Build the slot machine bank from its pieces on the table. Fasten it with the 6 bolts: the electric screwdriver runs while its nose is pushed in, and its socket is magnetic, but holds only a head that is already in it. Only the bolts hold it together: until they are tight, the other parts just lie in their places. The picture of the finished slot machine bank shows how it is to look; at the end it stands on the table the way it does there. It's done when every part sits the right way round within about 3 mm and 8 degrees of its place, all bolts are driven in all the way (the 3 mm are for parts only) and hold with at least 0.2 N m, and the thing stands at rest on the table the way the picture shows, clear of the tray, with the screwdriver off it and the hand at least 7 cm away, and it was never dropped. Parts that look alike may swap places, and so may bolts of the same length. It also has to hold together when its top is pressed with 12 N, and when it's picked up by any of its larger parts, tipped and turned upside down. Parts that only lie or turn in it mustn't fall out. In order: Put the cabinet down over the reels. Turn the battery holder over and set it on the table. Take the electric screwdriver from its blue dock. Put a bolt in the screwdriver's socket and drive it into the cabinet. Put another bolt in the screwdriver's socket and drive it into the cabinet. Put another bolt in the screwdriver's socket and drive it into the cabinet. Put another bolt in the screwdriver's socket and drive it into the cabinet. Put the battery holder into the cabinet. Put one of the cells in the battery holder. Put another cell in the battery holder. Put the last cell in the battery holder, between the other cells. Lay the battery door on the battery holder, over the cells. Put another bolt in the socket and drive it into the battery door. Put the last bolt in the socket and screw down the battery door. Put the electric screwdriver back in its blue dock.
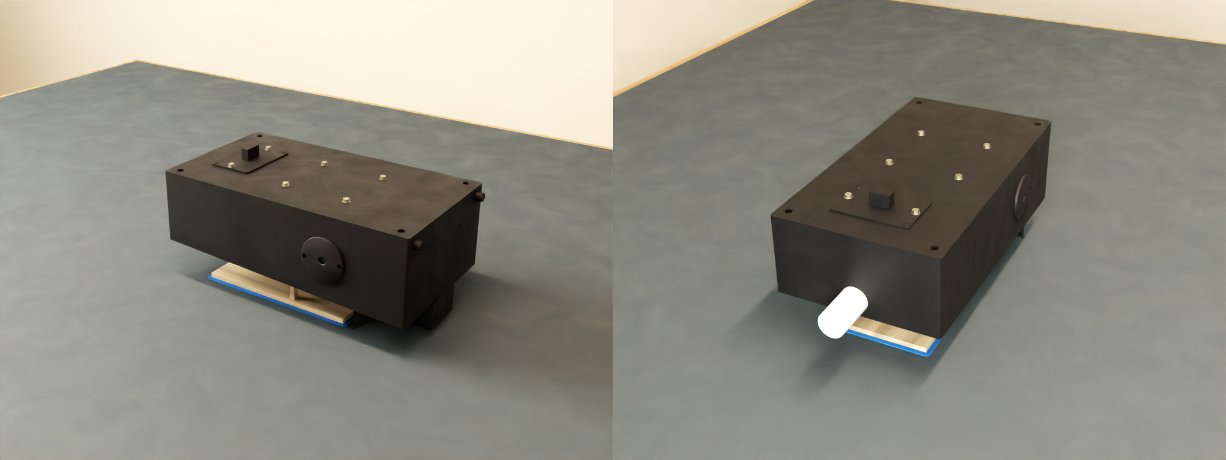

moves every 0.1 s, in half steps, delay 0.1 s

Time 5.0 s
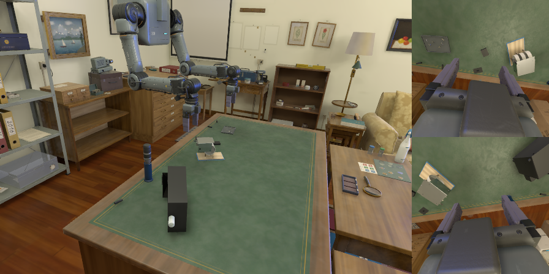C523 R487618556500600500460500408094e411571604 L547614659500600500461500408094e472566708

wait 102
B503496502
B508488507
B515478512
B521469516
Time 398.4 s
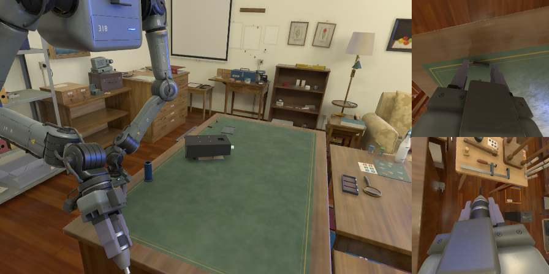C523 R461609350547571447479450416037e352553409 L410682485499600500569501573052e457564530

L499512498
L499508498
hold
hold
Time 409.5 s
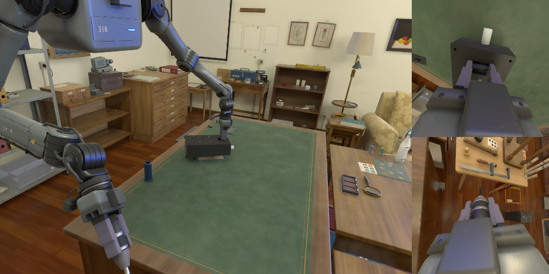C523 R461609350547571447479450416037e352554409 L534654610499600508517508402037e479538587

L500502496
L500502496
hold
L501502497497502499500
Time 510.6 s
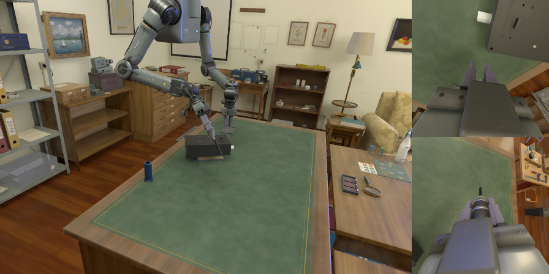C523 R512608524547571447479450416037e402554583 L542645636500600499401500483022e509565711

hold
hold
hold
hold
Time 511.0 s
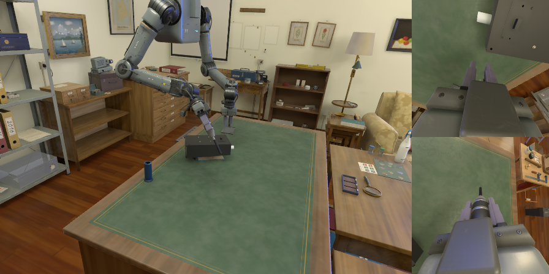C523 R512608525547571447480450416037e402553583 L543645636500600500401500483022e509565711

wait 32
L503500501500500500488
L512496512499508503500
L523492529495516504500
L538490547494526507500
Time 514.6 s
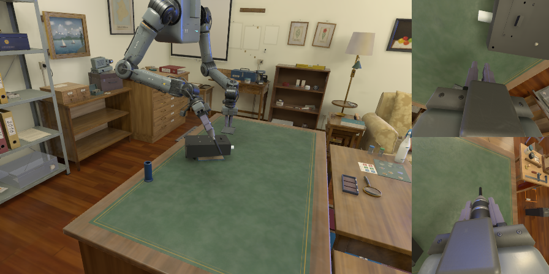C523 R512608525547571447480450416037e402553583 L545644638499600499401498487010e509565711

L547490563495536509500
L545496574493544509500
L538504584494548507500
L532512591494550502500
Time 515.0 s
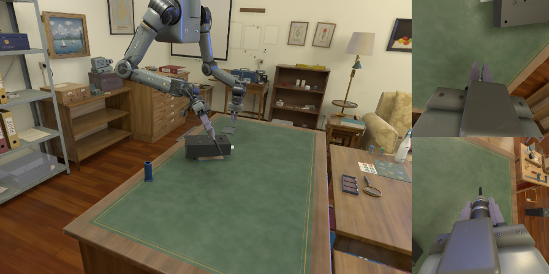C523 R512608525547571447480450416037e402553583 L554643653492600495402493517010e511564715

L526520591494552501500
L518526592496552500500
L512528593496552500500
L508530590496552500500
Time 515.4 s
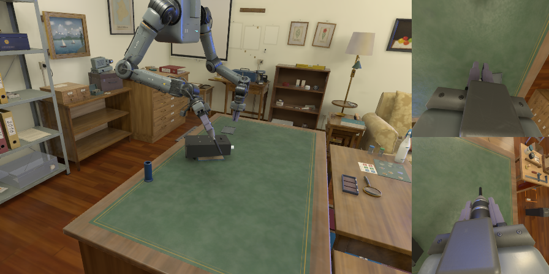C523 R512608525547571447480450416037e402553583 L560647673489599495416494554010e518560730

L506532591497552497500
L504534590497552497500
L501536589497552497500
L503536588497552497500
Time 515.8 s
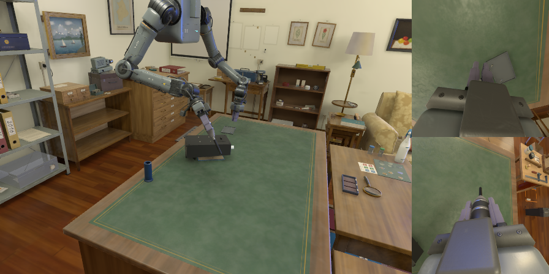C523 R512608525547571447480450416037e402553583 L561655694489599497444497583010e522553744

L500536587498552496500
L500538587498552496500
L499538588498552496500
L499538588498552496500
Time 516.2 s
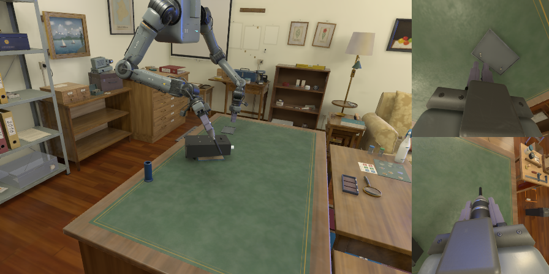C523 R512608525547571447480450416037e402553583 L562664713490600499482499598010e525547753

L499540588499550498500
L499544579499546498500
L498546566499540498500
L498540540499524498500
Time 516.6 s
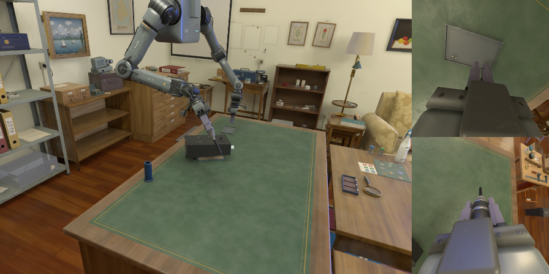C523 R512608525547571447480450416037e402553583 L562673732492600502519500598010e527544756

L501528513499508498500
L501518502500502500500
L500510500
L500506500
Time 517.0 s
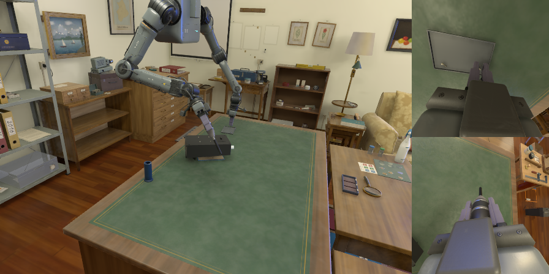C523 R512608525547571447480450416037e402553583 L561679735493600502526500597010e528547752

hold
L499502498
hold
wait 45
L500506500
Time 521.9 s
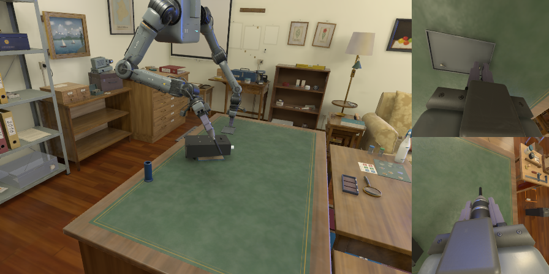C523 R512608525547571447480450416037e402553583 L561679735493600502526500597010e528547751

L503520501
L502526499
L502518499
L501510502
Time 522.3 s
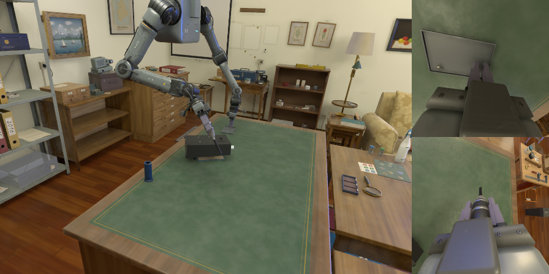C523 R512608525547571447480450416037e402553583 L562683735493600501526501597010e529549746

L500508500
L501506497
L502504499
hold
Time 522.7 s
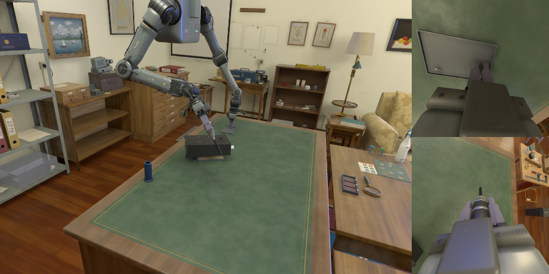C523 R512608525547571447480450416037e402553583 L562685735493600502526500597010e529551743

L500502500
L500502500500502500490
hold
hold
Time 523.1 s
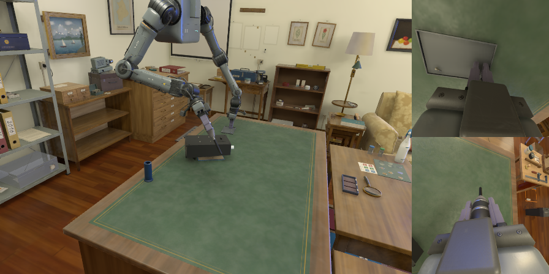C523 R512608525547571447480450416037e402553583 L562685735493600502527500596010e529551743

hold
hold
hold
hold
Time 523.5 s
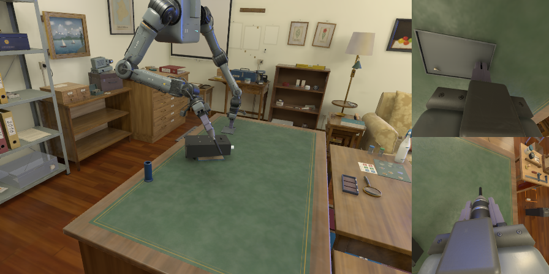C523 R512608525547571447480450416037e402553583 L562685736493600502527500596002e529551743

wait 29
R502502514502496499500 L498488496
R504506540506490499500 L498468494500498500500
R508512569510484498500 L501456497500490500500e482478554
R512516588514480496500 L501454491500480500500
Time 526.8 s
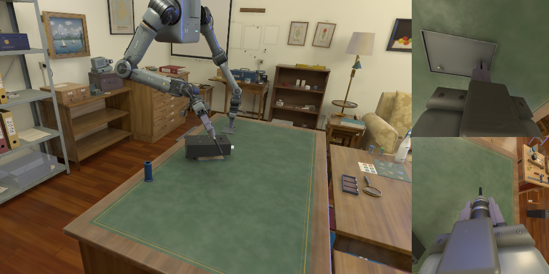C523 R512609529549572450483452414037e401553584 L562682735493600502526500597002e528549748

R514516598515476496500 L500462480503464501500
R514516603515476496500 L503476471503448503500
R515516605515476496500 L503486466504438505500
R514516607515474494500 L503488466504438505500
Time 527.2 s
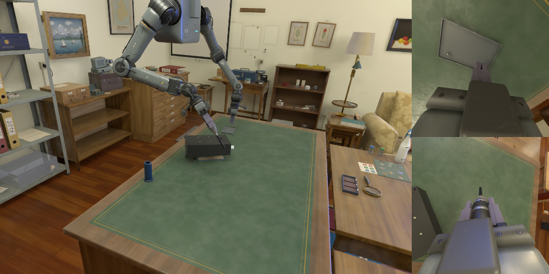C523 R515613550558575468496462407037e397551587 L562674731492600501499499600002e525546754

R514516607514474492500 L505486467505438502500
R511518606514474492500 L504486468506438504500
R513516606514474492500 L504486468506438504500
R513514606513474490500 L503484466508438503500
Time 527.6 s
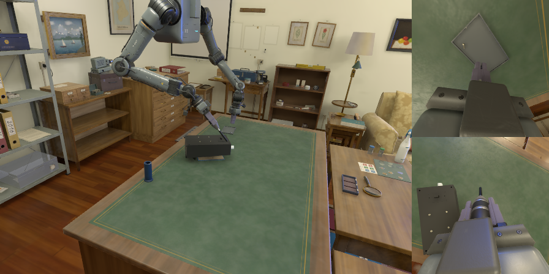C523 R518617574567574488513473405037e396550590 L563670724488599500452494588002e523549751

R511514606514476487500 L503484466508438503500
R511514606514476487500 L504486468508438503500
R511514606512476486500 L504488468509438505500e484520472
R513514606512476486500 L503486466509438505500
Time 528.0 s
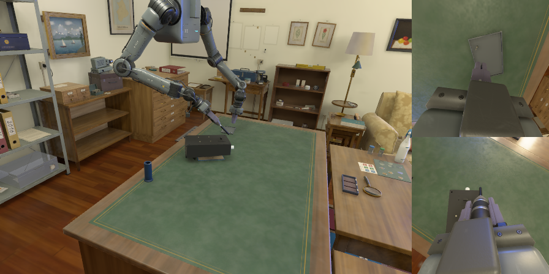C523 R521620598573568509529480406037e397551591 L563667717486599500417488555002e520553747

R511514606513476486500 L501486467509440505500
R510512605513478484500e523512518 L505486467510440502500
R510512605512478482500 L505486467511438504500
R510514605512478482500 L503486466511438504500
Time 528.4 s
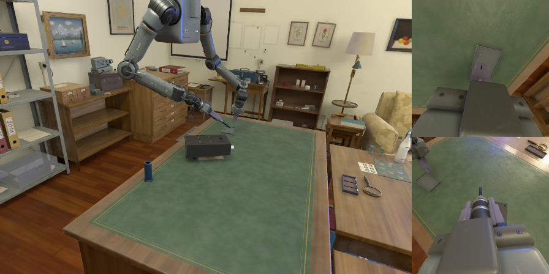C523 R524623621577557528543484411037e401554595 L563664710483599499402483510002e517557741

R512512599512480482500 L503486466511440504500
R509510596510482483500 L502486469511440504500
R506508576507486486500 L504486468512438503500
R503504547505490491500 L503486466513438505500e481518451
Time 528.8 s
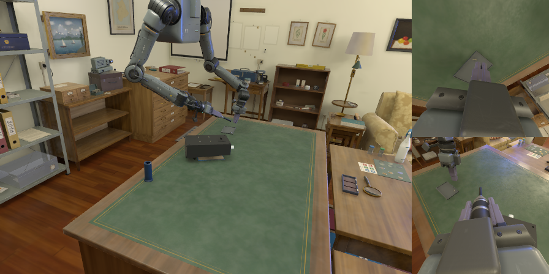C523 R526626644579543544554484418037e409558598 L564660702480598498409481463002e514560733

R501502523503494497500 L502484464513440505500
R500502511501498497500 L503484466513440505500
R499500509501498497500 L504484468513440505500
L503486466515440504500
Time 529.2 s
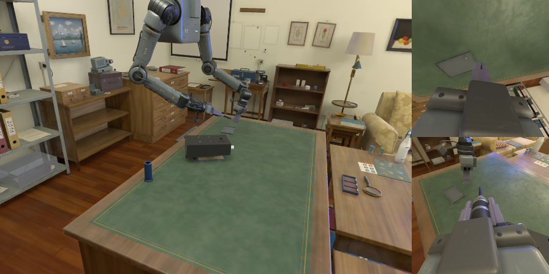C523 R527627651578538549558484420037e412560599 L564657695477597498438484423002e510564722

L503486466515440504500
R500500500 L504486468515440504500
L504486468516440506500
L504484468516442506500
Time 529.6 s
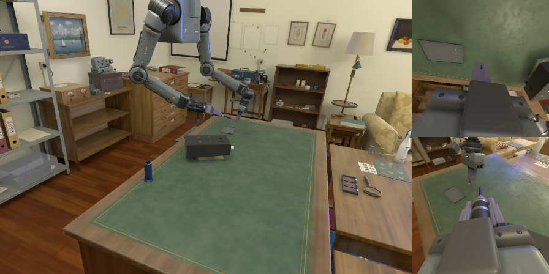C523 R527627652578537550558484420037e412560599 L565654687474597497480492402002e506565712

L503486466517442504500
L504486468517440504500
L497484467516444506500
L491482465515450504500
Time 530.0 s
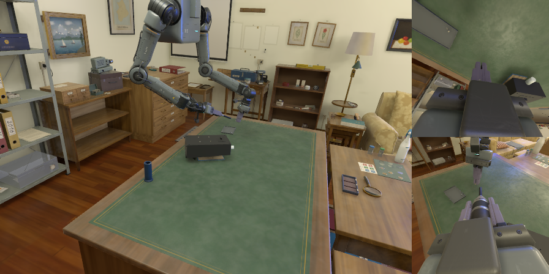C523 R527627652578537550558484420037e413560599 L565650680471596497527505404002e504566704

L485484470510468502500
L481488480504488500500
R500498500 L484492487
L490494491
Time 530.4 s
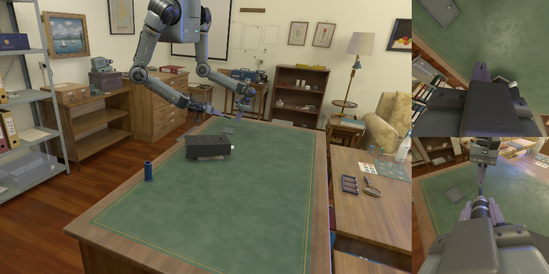C523 R527627652578537550558484420037e413560599 L562647673470595497550513414002e499566700

L494496496
hold
L497500499
hold
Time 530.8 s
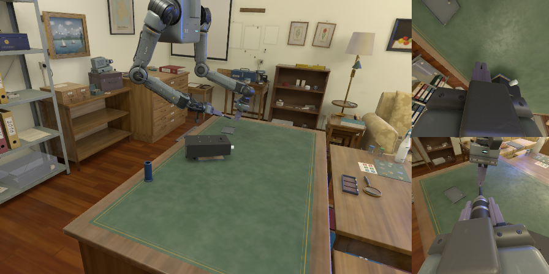C523 R527627652578537550558484420037e412560599 L560646672470595497550513414002e498566700

hold
hold
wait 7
L494496496499500503500
L484490489497500503500
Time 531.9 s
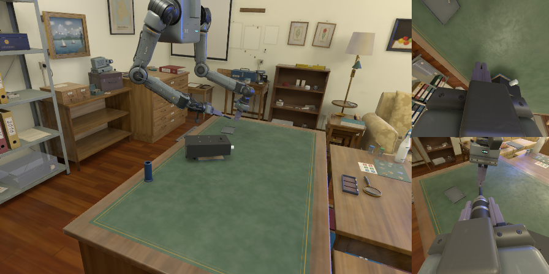C523 R527627652578537550558484420037e412560599 L560646672470595497550513414002e497566700

L478488485497500503500
L479488487
L484492489499500503500
L490496491
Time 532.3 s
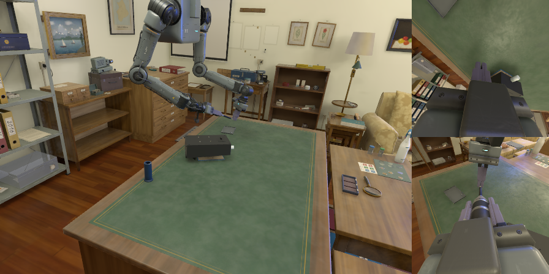C523 R527627652578537550558484420037e412560599 L556644669468595495549512414002e494565697

L493494494
L495494498
L494496496
L494496496
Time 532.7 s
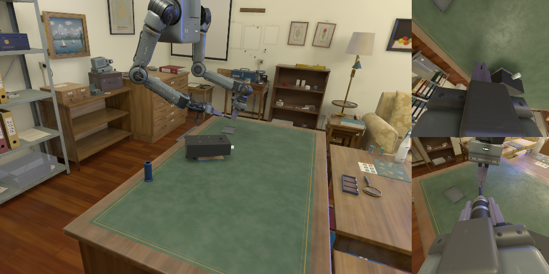C523 R527627652578537550558484420037e412560599 L554642668467594495549512414002e492565696

L497496497
L497498497
hold
hold
hold
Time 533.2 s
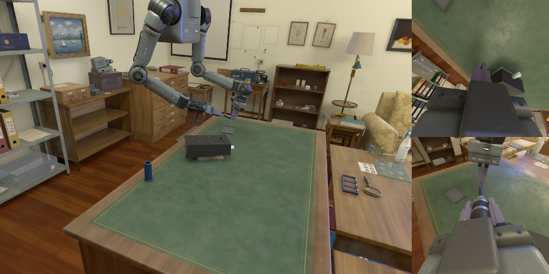C523 R527627652578537550558484420037e412560599 L554642668468595495549512414002e491565696

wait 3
L497502499
hold
L497502497500500500500
L497502497501502497500
L497500499504502494500
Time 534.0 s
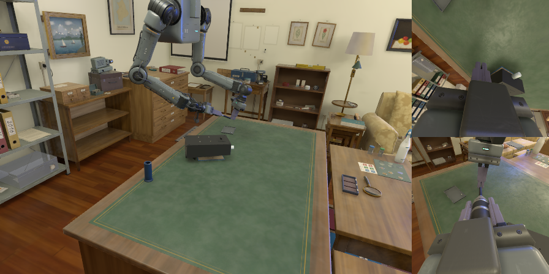C523 R527627652578537550558484420037e412560599 L554642667468595495549512414002e491565696

L497498499505502491500
L499496498505502491500
L499496498505500491500
L497498497504500494500
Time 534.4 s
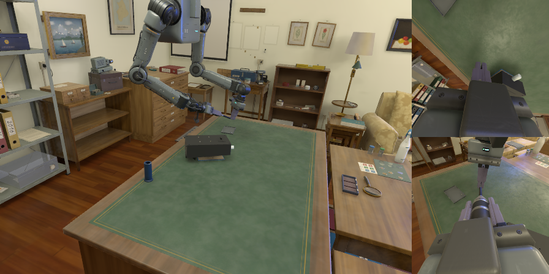C523 R527627652578538550558484420037e412560599 L554642667474597499549512414002e490566701

R503500503496498495500 L497498497501502497500
R503500503487492490500
R503498503475486482500 L497498497500500500500
R503500501464480476500
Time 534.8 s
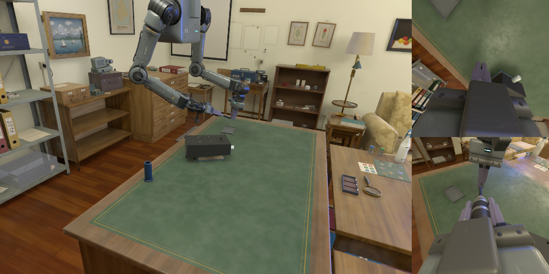C523 R526627652578537550560478423037e412560598 L554642668478597501549512414002e489566704

R503500503455476471500
R503500503452474469500
R503500503452474469500 L497498497
R503500501452474469500
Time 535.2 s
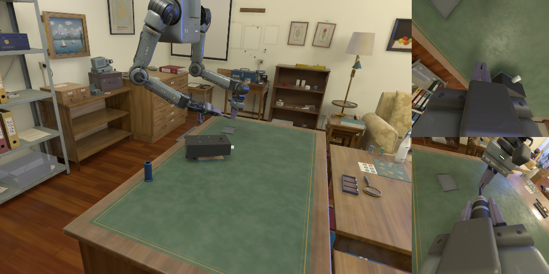C523 R526628652577538551563444446037e414560591 L554642667478598502549512414002e489566704

R503500501452474469500 L498498496
R503500501452474470500
R503500501461478475500
R503500501476486484500e508500492
